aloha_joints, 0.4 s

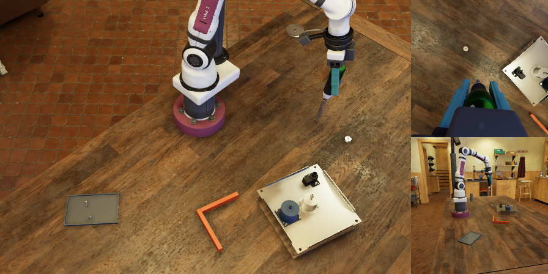R joints -28 6 104 -19 68 -16, 341 179 1041, 19 10 -98, 43 -90 0, 34. Camera 673 -657 1880, -42 44 -79, 70 71 2
[-0.486, 0.097, 1.821, -0.330, 1.179, -0.280, 0.43]

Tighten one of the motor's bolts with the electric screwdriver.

[-0.227, 0.119, 1.873, -0.293, 1.075, -0.311, 0.30]
